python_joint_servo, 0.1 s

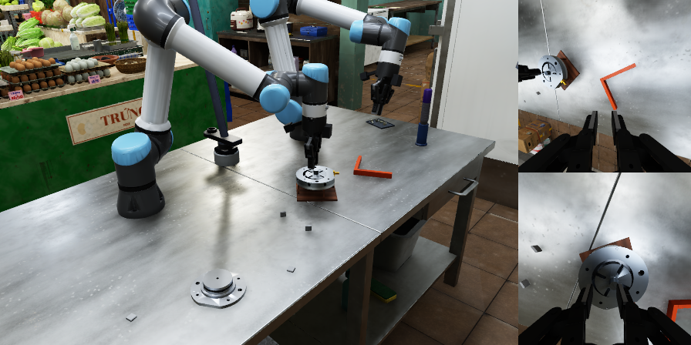R joints 36 15 106 121 90 13, 424 8 127, -1 -1 -100, -39 92 -1, 34. L joints -16 -13 119 101 71 -17, 465 315 230, 0 -35 -94, 0 94 -35, 20. Camera 1184 -959 673, -65 62 -43, 70 71 -4
right.servo_j([0.625, 0.270, 1.852, 2.117, 1.571, 0.220])
right.gripper.move(0.034)
left.servo_j([-0.283, -0.222, 2.083, 1.762, 1.233, -0.304])
left.gripper.move(0.020)

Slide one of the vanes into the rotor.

right.servo_j([0.554, 0.199, 1.929, 2.123, 1.572, 0.149])
right.gripper.move(0.037)
